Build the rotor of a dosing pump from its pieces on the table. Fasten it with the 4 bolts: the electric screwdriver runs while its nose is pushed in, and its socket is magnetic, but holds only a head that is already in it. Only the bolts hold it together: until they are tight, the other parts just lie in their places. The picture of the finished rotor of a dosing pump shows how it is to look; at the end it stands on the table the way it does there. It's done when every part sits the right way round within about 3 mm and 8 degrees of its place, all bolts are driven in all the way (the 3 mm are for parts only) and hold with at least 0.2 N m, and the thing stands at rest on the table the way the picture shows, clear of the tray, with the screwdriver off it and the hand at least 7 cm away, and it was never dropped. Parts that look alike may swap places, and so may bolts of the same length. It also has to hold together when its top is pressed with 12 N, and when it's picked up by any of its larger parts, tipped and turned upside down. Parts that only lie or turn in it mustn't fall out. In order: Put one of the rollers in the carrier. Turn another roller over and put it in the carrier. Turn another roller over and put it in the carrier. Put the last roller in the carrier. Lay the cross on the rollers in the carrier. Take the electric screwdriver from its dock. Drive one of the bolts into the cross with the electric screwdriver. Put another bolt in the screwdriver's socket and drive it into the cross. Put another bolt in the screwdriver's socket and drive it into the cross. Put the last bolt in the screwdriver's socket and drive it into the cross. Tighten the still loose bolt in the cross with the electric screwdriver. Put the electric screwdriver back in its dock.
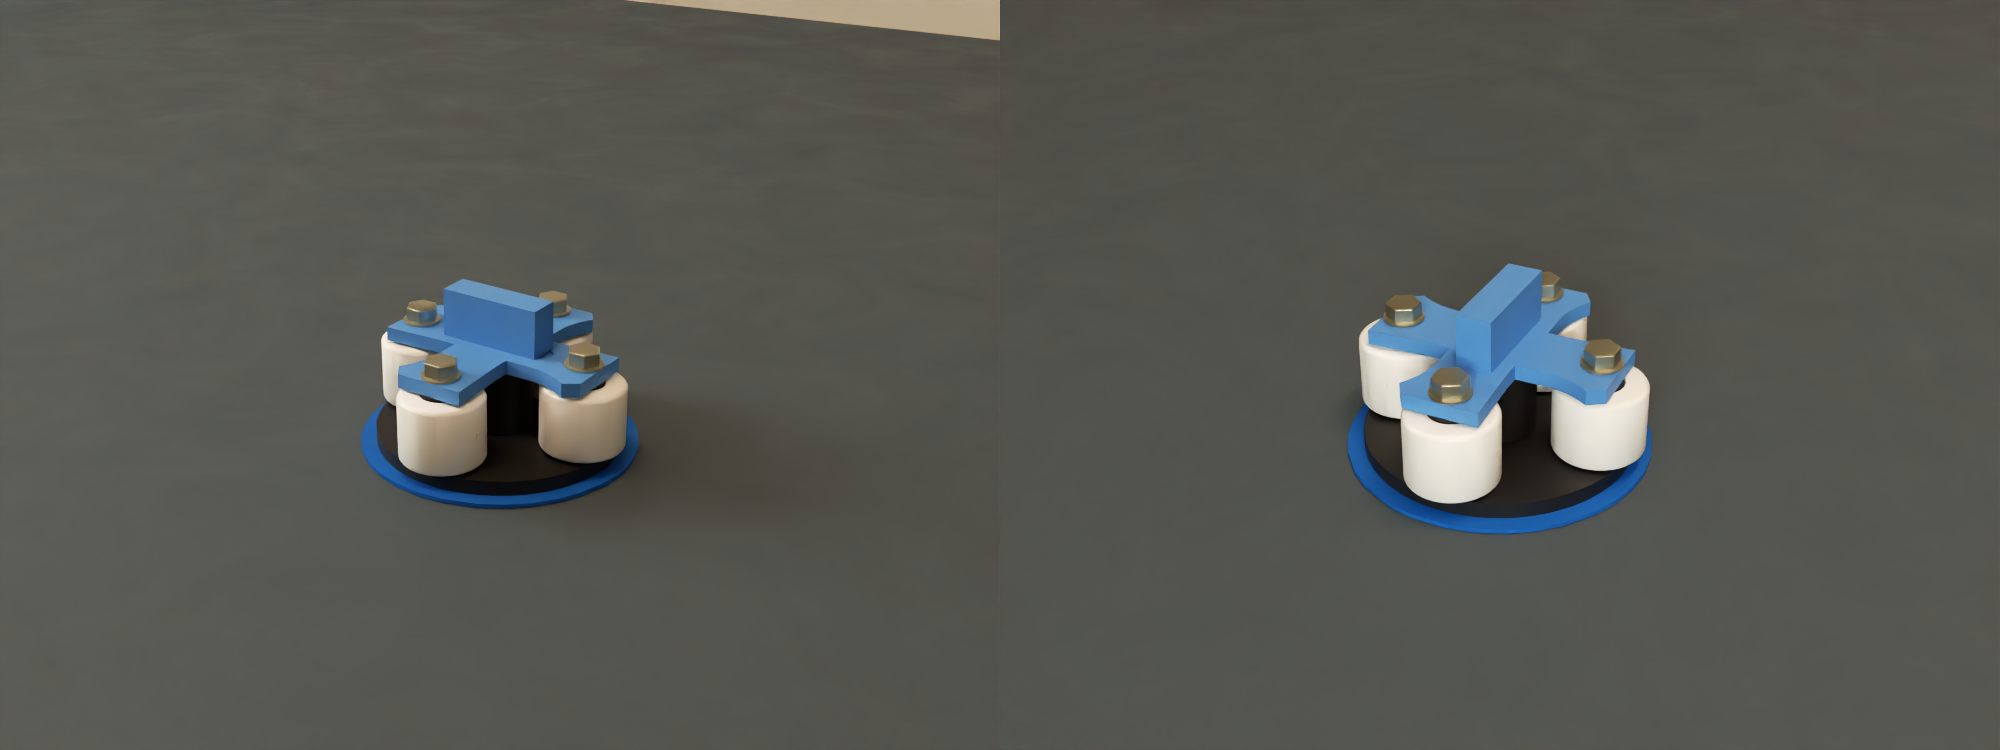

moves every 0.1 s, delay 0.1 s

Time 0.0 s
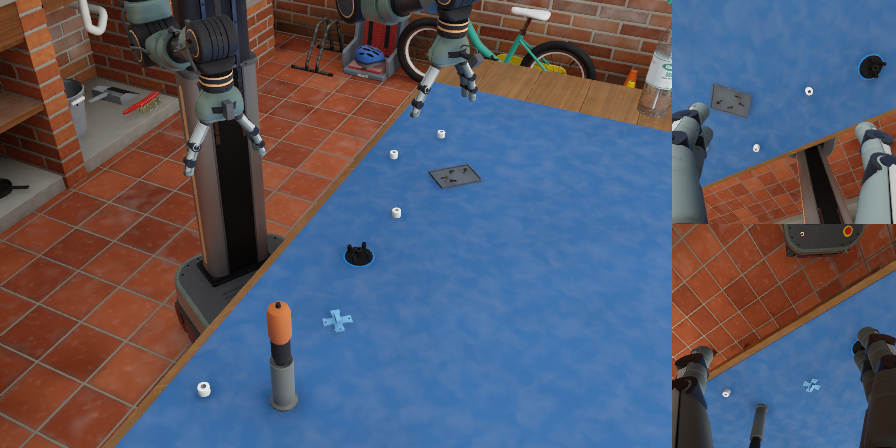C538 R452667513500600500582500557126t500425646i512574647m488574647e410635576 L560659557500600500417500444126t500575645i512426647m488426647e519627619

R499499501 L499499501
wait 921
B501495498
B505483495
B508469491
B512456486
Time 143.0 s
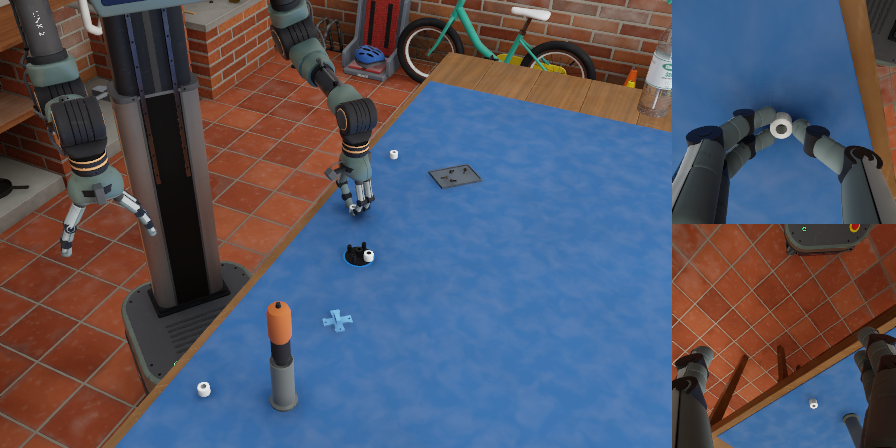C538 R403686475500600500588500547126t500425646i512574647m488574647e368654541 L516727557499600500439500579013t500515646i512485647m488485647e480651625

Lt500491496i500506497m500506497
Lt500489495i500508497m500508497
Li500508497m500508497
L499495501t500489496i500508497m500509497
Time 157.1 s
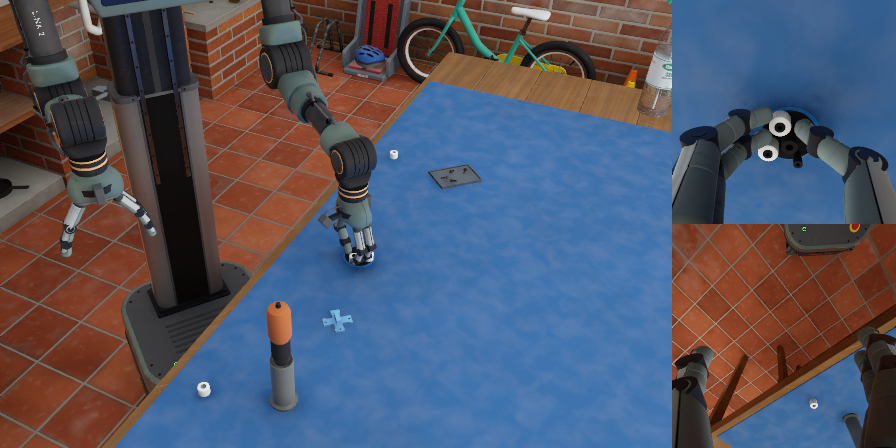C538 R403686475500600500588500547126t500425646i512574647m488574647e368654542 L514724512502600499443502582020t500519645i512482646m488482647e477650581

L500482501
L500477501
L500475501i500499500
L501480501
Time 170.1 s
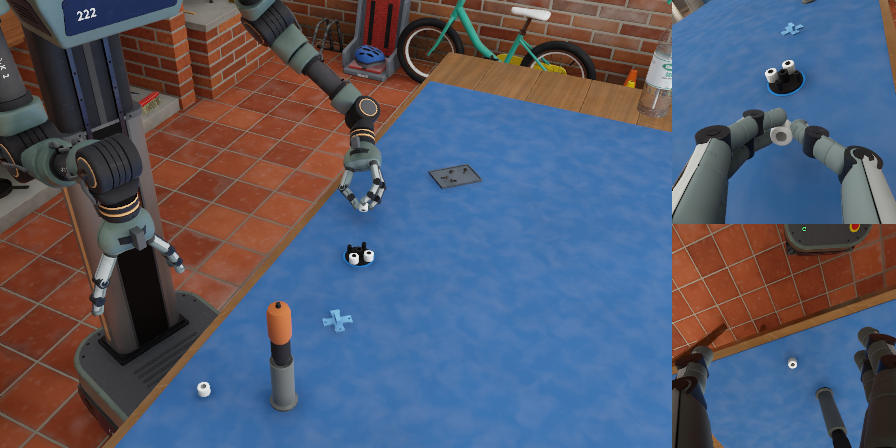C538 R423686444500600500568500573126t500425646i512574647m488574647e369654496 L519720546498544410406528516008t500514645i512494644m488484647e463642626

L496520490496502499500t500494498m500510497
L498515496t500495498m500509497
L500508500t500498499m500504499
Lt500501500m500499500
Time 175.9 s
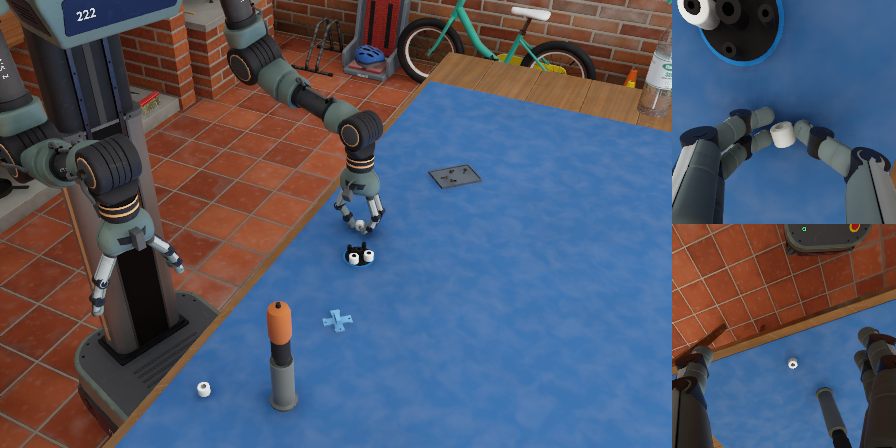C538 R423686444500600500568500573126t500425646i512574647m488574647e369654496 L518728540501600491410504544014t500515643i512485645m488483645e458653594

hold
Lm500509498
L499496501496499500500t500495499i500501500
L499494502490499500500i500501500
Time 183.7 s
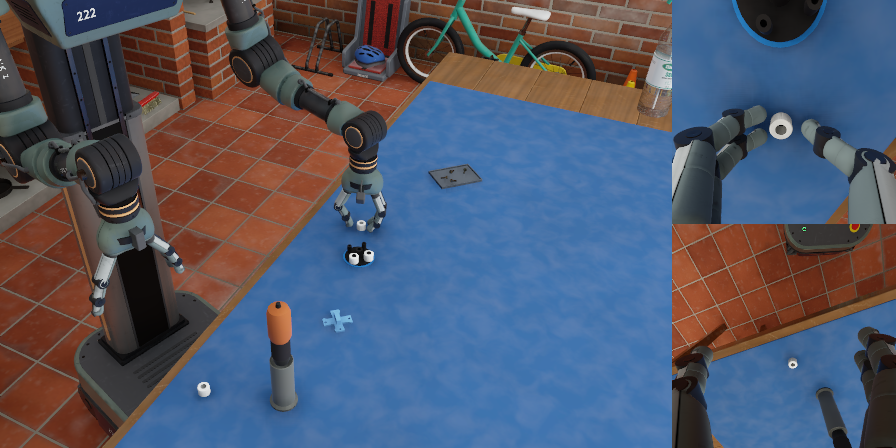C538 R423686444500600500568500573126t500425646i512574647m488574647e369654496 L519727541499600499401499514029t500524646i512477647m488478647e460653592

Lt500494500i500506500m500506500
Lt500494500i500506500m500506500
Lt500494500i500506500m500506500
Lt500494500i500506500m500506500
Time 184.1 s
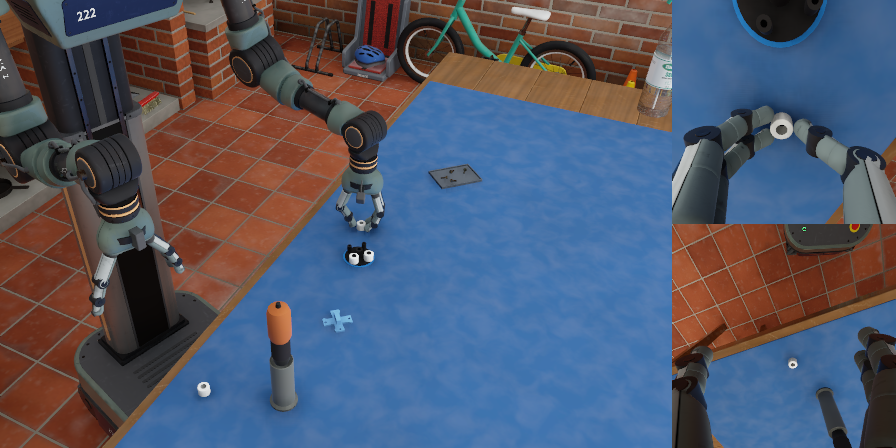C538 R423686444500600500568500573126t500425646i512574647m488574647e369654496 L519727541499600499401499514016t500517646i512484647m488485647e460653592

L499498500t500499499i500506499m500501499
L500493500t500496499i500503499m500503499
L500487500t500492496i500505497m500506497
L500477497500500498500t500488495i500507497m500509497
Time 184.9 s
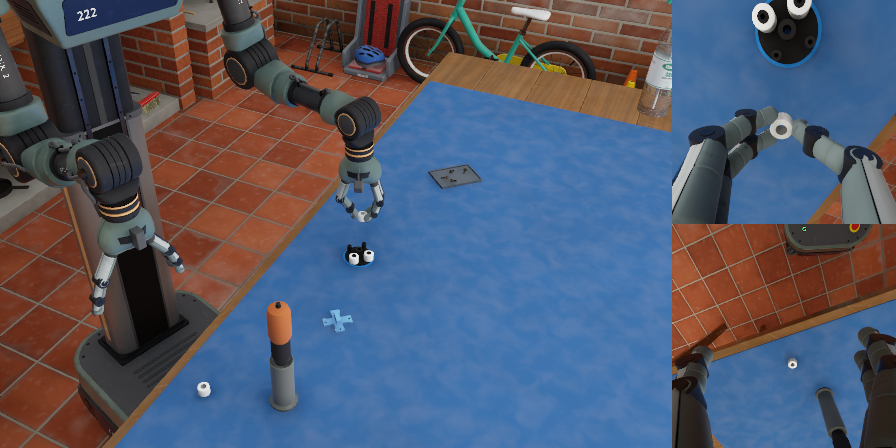C538 R423686444500600500568500573126t500425646i512574647m488574647e369654496 L519717534508600498401509511011t500514645i512487647m488487647e457653590

L497505464499496488500
L498508477499497492500
L498510491499499496500i500508497
L499508499
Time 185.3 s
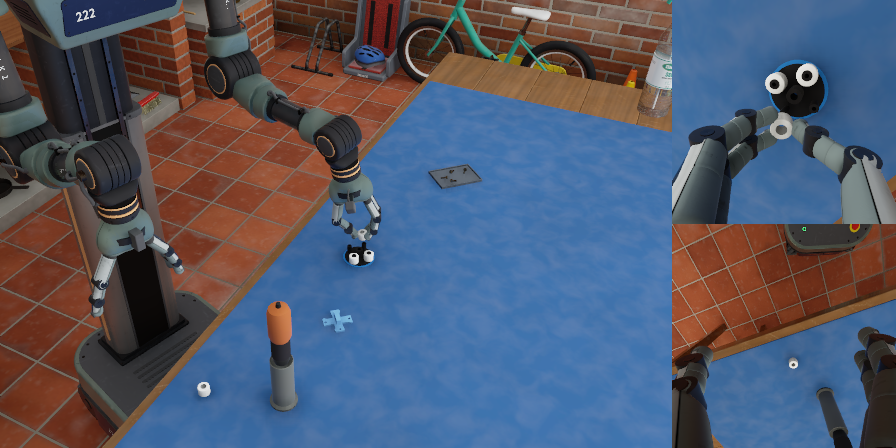C538 R423686444500600500568500573126t500425646i512574647m488574647e369654496 L518719521523597498403523505011t500514645i512487647m488487647e448654577

L500502501500500499500
hold
L499499500
hold
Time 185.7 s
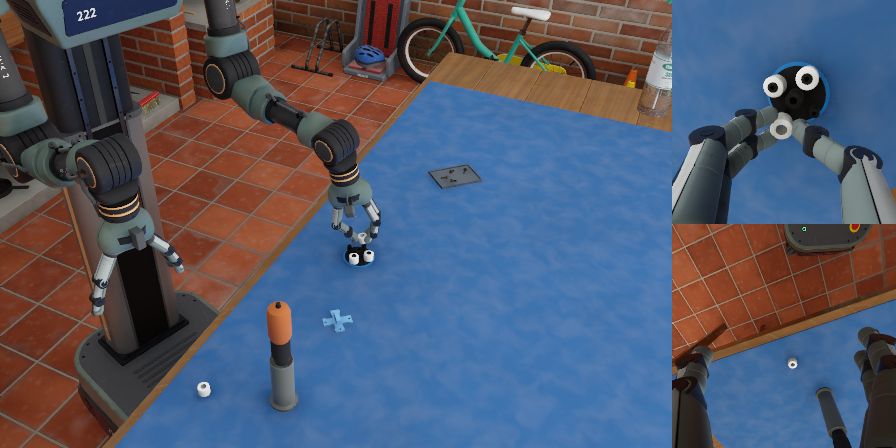C538 R423686444500600500568500573126t500425646i512574647m488574647e369654496 L518721521524597498403524505011t500514645i512487647m488487647e448654576

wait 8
Li500509497
hold
hold
hold
hold
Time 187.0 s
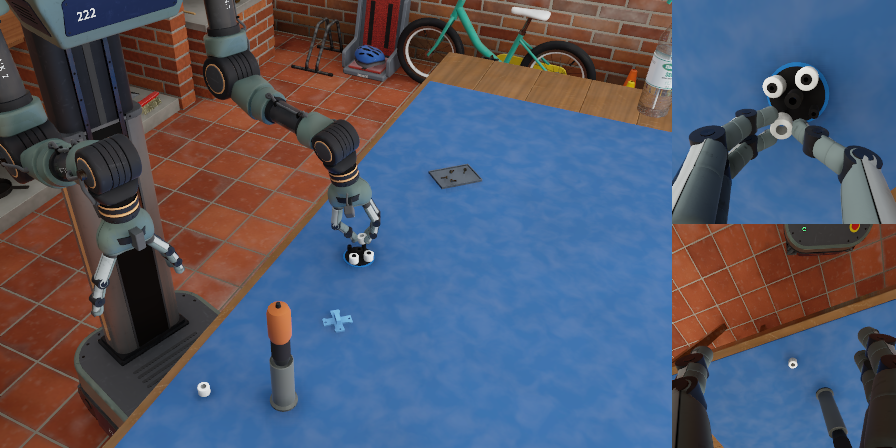C538 R423686444500600500568500573126t500425646i512574647m488574647e369654496 L518721521524597498403524505011t500515645i512487647m488487647e448654577

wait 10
L499501501499500498500
L499502501499500496500
L499503501i500509496
L500502500
L501501500500500501500
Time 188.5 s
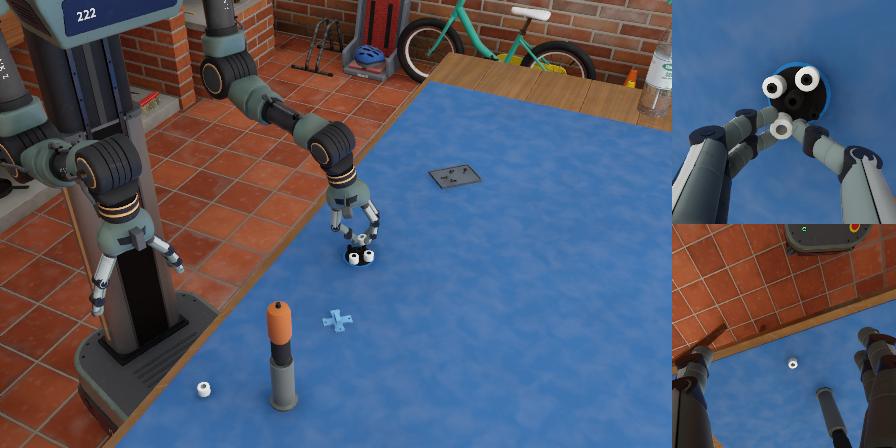C538 R423686444500600500568500573126t500425646i512574647m488574647e369654496 L518722521527596497404527505011t500515645i512487647m488487647e446654577

L502500500500500503500i500508497
L502500501500500505500
L502499501500500508500
L503499501500500511500
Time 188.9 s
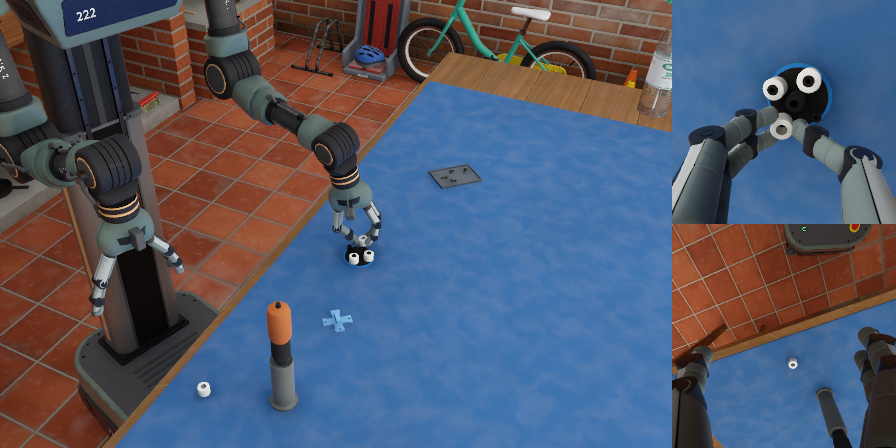C538 R423686444500600500568500573126t500425646i512574647m488574647e369654496 L519722521523597497403523505010t500515645i512487646m488487647e449654577

L503499500500500512500
L503499500501500511500
L501499500501500508500
L499500500500500502500
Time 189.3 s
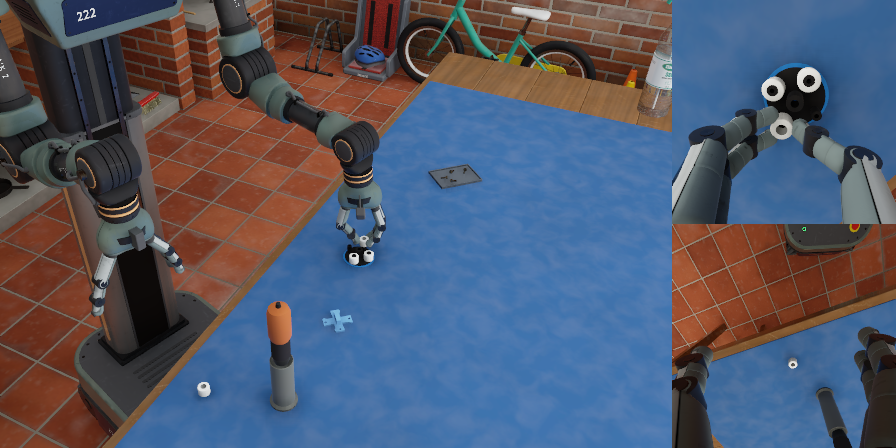C538 R423686444500600500568500573126t500425646i512574647m488574647e369654496 L520722521508600498400508505011t500515645i512487646m488487647e458652575

L498501501499500497500m500508497
L498501501
L499502500500500499500
L500502500500500502500
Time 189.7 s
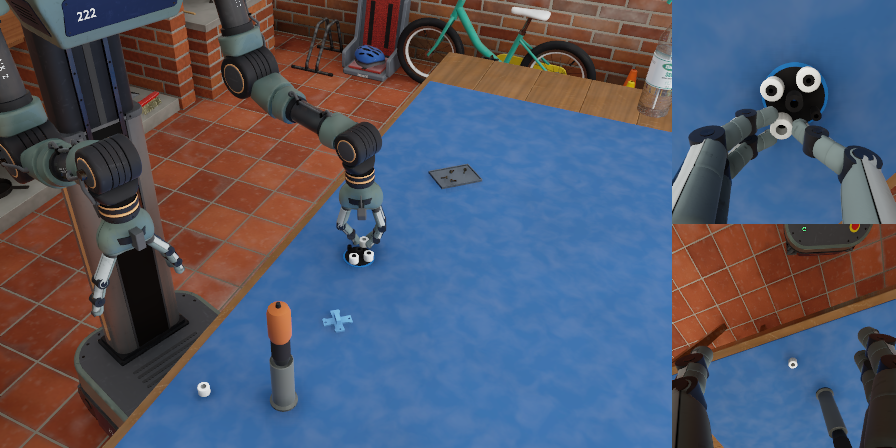C538 R423686444500600500568500573126t500425646i512574647m488574647e369654496 L519723521507600498400508505011t500515645i512487647m488487647e458652575

L500502500500500503500
L500503501
L500503501500500501500
L500503501500500501500
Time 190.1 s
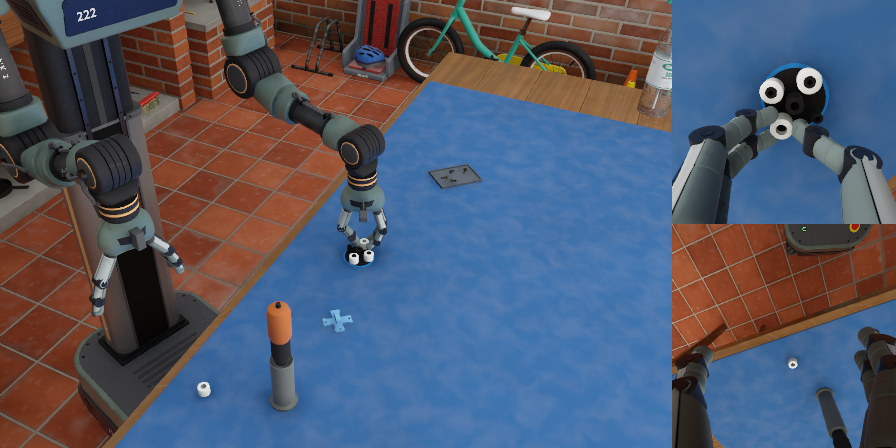C538 R423686444500600500568500573126t500425646i512574647m488574647e369654496 L520724521505600498400505505011t500515645i512487647m488487647e459651575

L500503501500500501500
hold
hold
hold
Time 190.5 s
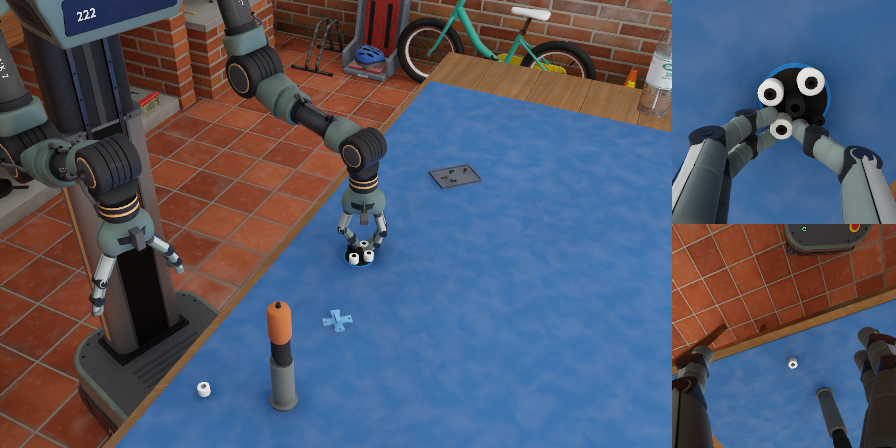C538 R423686444500600500568500573126t500425646i512574647m488574647e369654496 L520726521503600498400503505011t500515645i512487647m488487647e461651574

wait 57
Lt500491497i500507497m500507498
Lt500497499i500503499m500503499
Lt500501500i500499500m500499500
Lt500502500i500498500m500498500
Lt500503500i500497500m500497500
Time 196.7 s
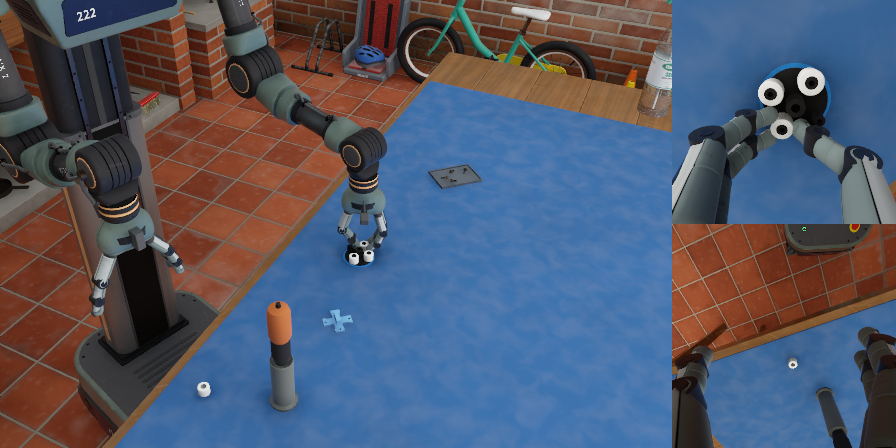C538 R423686444500600500568500573126t500425646i512574647m488574647e369654496 L520726521503600498400503505012t500516646i512486647m488486647e460651574

L499499500t500503500i500496500m500496500
Li500497500
hold
Li500499500
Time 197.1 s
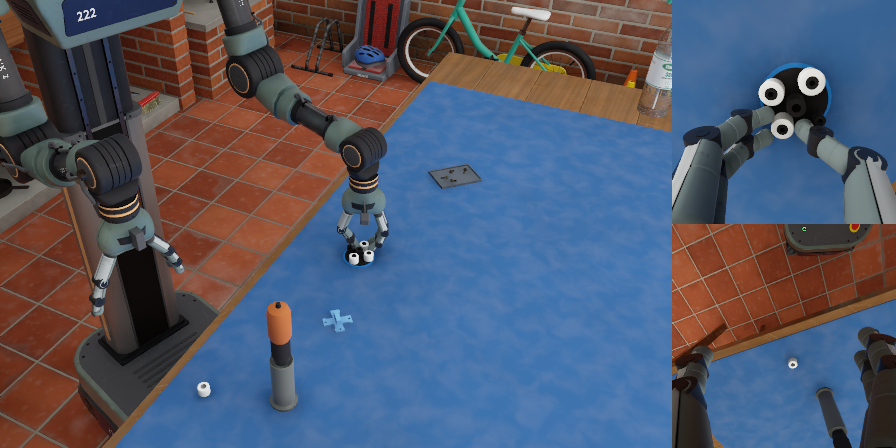C538 R423686444500600500568500573126t500425646i512574647m488574647e369654496 L520726521503600498400504505019t500519646i512483647m488483647e461651574

L499496500t500501500
L499491500
L499487501
L499485501
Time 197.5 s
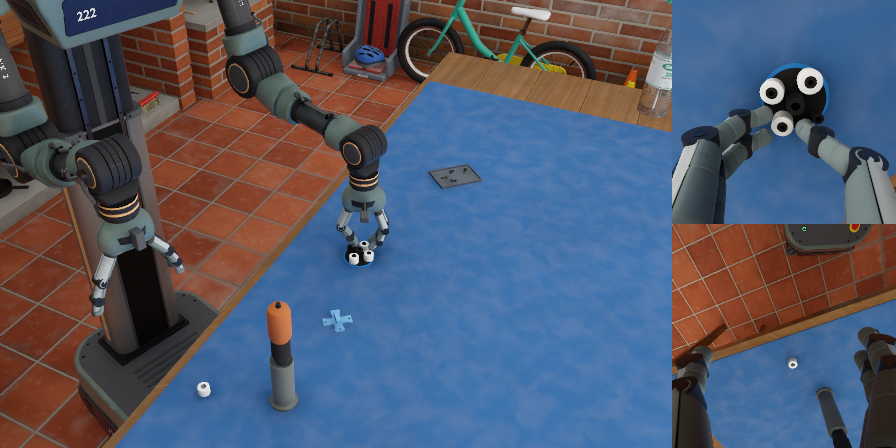C538 R423686444500600500568500573126t500425646i512574647m488574647e369654496 L520724521503600498400503505020t500519646i512482647m488482647e460651574

L499481501
L499477501
L499477501
L499483501
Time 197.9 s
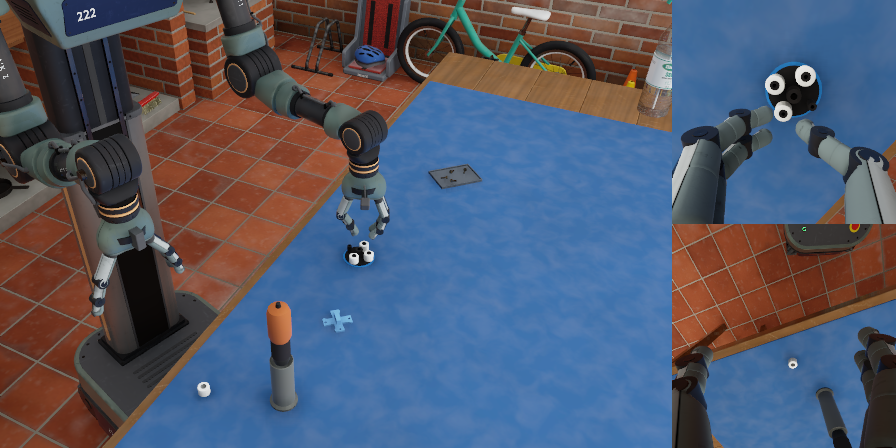C538 R423686444500600500568500573126t500425646i512574647m488574647e369654496 L520716521504600498400504505021t500519646i512482647m488482647e459652576

L499489500
hold
hold
hold
hold
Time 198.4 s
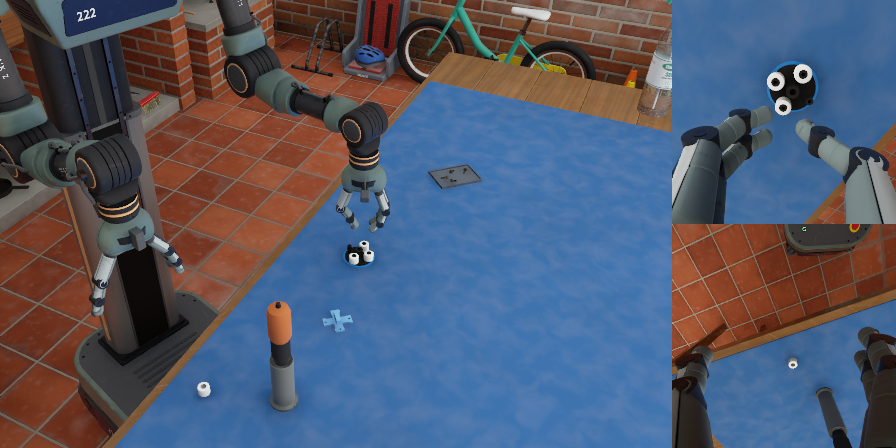C538 R423686444500600500568500573126t500425646i512574647m488574647e369654496 L520712521503600498400503505021t500519646i512482647m488482647e459652576

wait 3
B501502502
B503509509
B507520520
B510532532
B513542542
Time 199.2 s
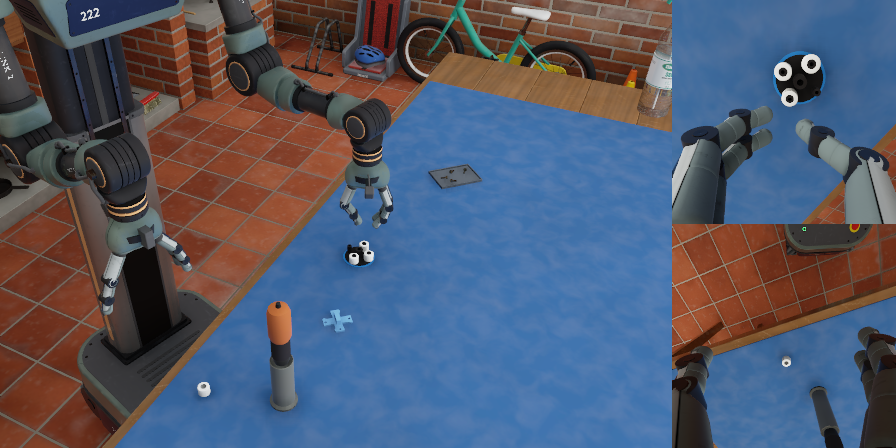C538 R429686446500600501566499575126t500425646i512574647m488574647e374654498 L523711526504600499400504502021t500519646i512482647m488482647e462652579

B516552551
B518559557
B518563562
B518565565
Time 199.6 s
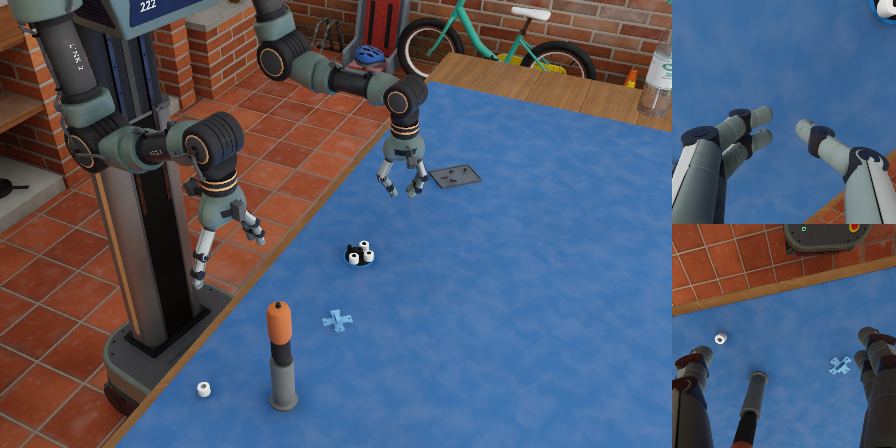C538 R463686465500600501555500583126t500425646i512574647m488574647e401654508 L545712557504600499401503488021t500519646i512482647m488482647e477652601

B518564564
B518562562
B517558558
B515551552
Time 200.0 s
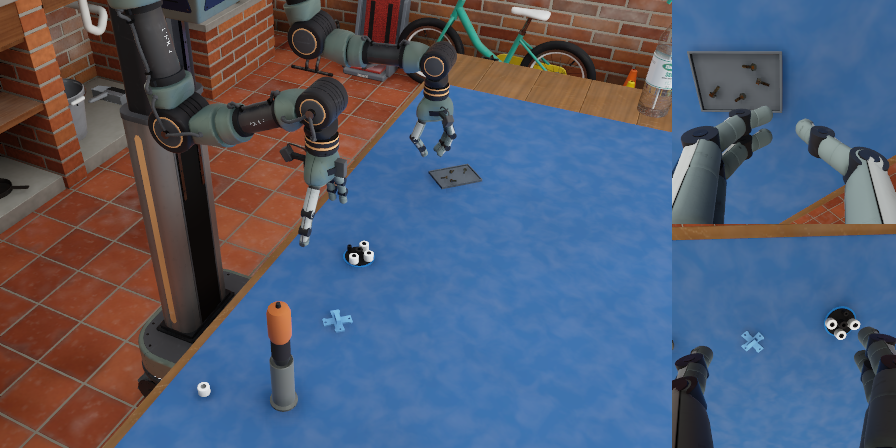C538 R503686496499600500539500592126t500425646i512574647m488574647e433654526 L566712602504600499405503470021t500519646i512482647m488482647e491652632

B513542542
B511533534
B507522523
B503510511
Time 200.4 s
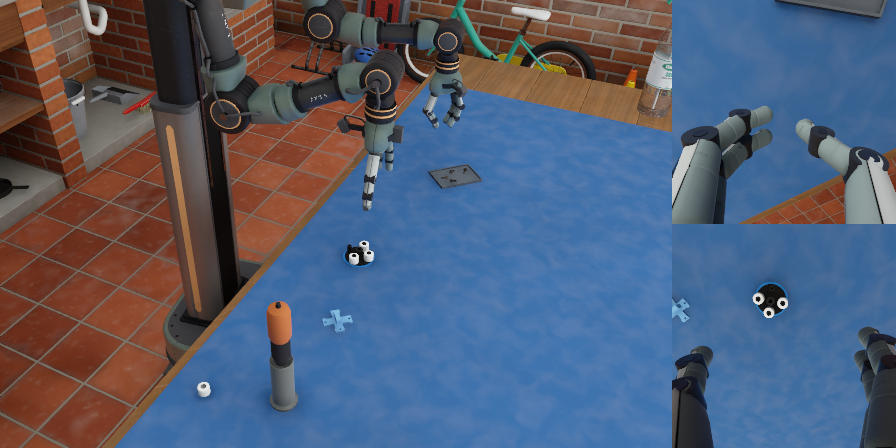C538 R527686522499600500527500596126t500425646i512574647m488574647e454654542 L576712635504600499409503458021t500519646i512482647m488482647e497652655

hold
hold
hold
hold
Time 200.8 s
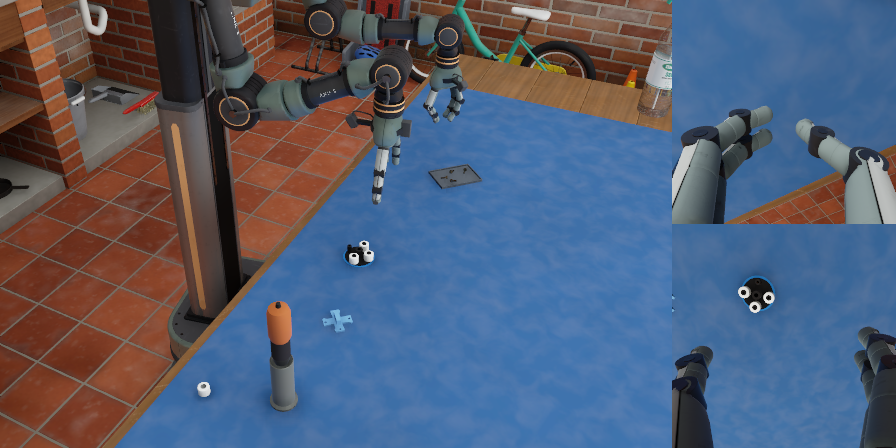C538 R529686525500600500525500597126t500425646i512574647m488574647e457654545 L576712639504600500410503456021t500519646i512482647m488482647e497652658

hold
hold
hold
hold
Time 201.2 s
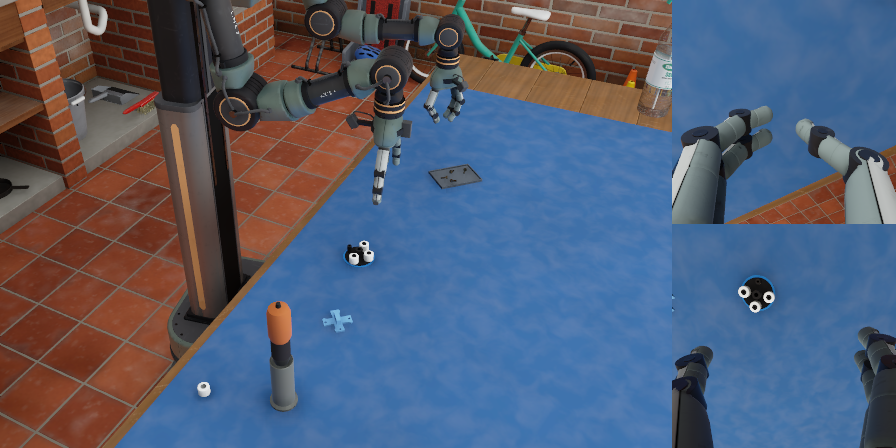C538 R530686526500600500525500597126t500425646i512574647m488574647e457654545 L577712640504600500410503456021t500519646i512482647m488482647e498652658

hold
hold
hold
hold
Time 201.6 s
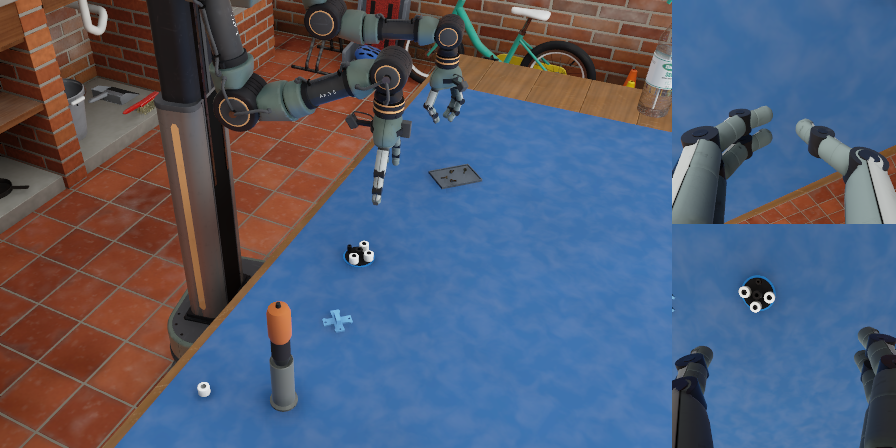C538 R530686525500600500525500597126t500425646i512574647m488574647e457654545 L577712639504600500410504456021t500519646i512482647m488482647e498652658

hold
hold
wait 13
R498500499t500503500i500497500m500497500
R489503488500502500500t500512500i500489500m500489500
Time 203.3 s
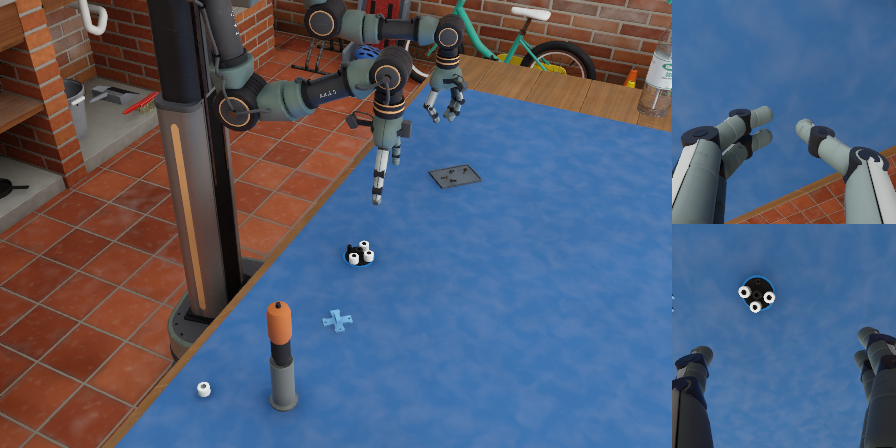C538 R530686525500600500525500597126t500425646i512574647m488574647e457654545 L577712639504600500410503456021t500519646i512482647m488482647e498652658

R478507475500505500500i500488500m500488500
R469509464500507500500t500510499i500489499m500489499
R466510459500507500500t500507499i500490499m500490499
R465510459500507500500t500506500i500489500m500489500
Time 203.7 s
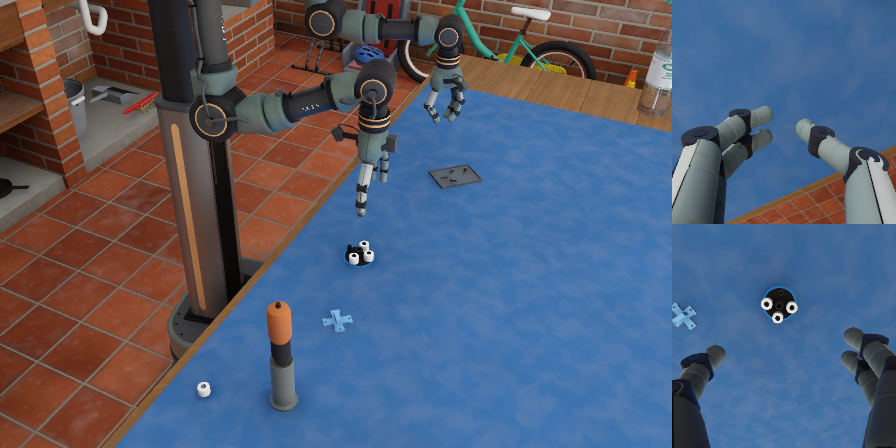C538 R520689514499600500532500595105t500438646i512560647m488560647e447654532 L577712640504600500410503456021t500519646i512482647m488482647e498652658

R465511460500507500500t500506500i500488500m500488500
R465510459500508500500t500506500i500487500m500487500
R467509460501508499500t500507500i500488500m500488500
R467509460501507499500t500508500i500488500m500488500
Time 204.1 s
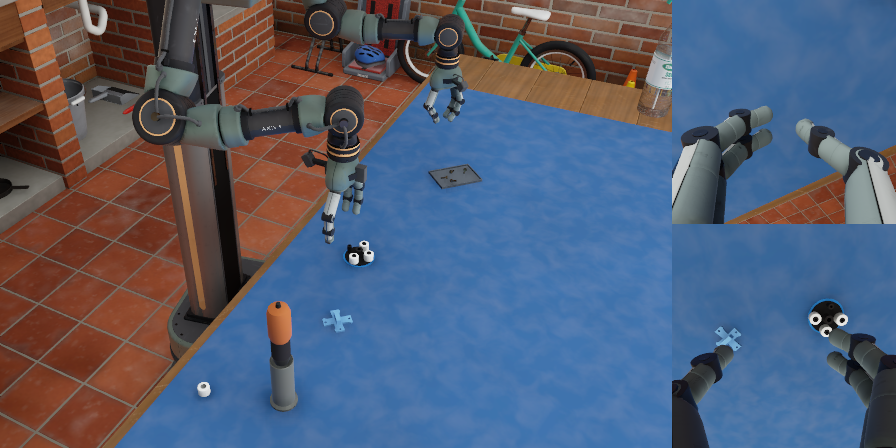C538 R506694497499600500542500591083t500445645i512546646m488546646e429643505 L577712639504600500410503456021t500519646i512482647m488482647e498652658

R466511460500507500500t500509500i500488500m500488500
R467511461500507500500t500509500i500488500m500488500
R467510461500508500500t500509500i500489500m500489500
R467510461500507500500t500509500i500495500m500495500
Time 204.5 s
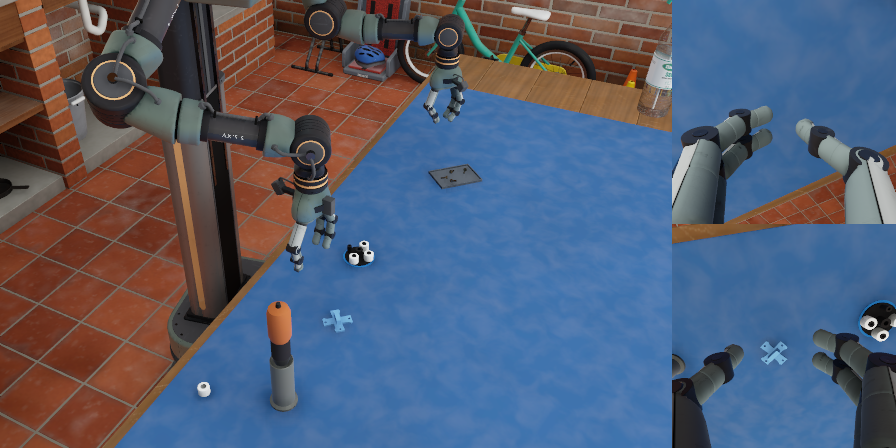C538 R492699480500600501552500586059t500455646i512532647m488532647e417619484 L577712639504600500410503456021t500519646i512482647m488482647e498652658

R465511460500507500500t500512500i500495500m500495500
R465510460500507500500t500512500
R466508459500508500500t500501500i500498500m500498500
R468508460499508499500t500503499i500495499m500495499
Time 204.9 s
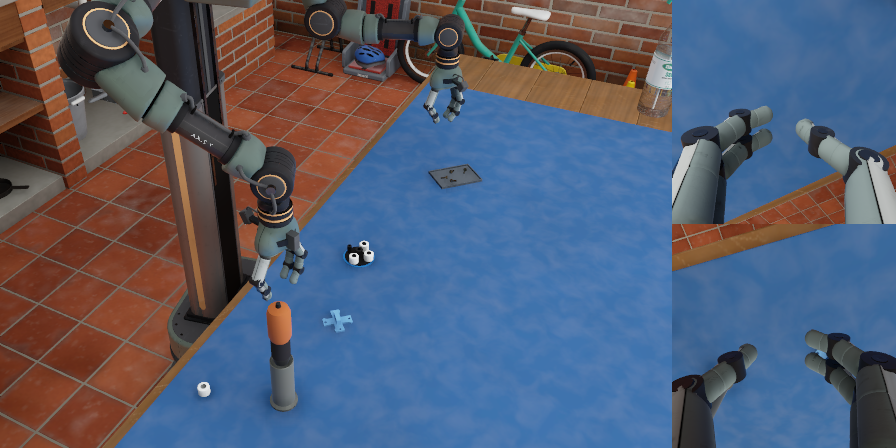C538 R478704463499600501561500580041t500468646i512526647m488526647e418595472 L577712639504600500410504456021t500519646i512482647m488482647e498652658

R467510458499508499500t500507498i500493498m500493498
R467511458500507500500t500511497i500492498m500492498
R466511460500507500500t500509498
R465511461499507500500t500499502i500505502m500505502
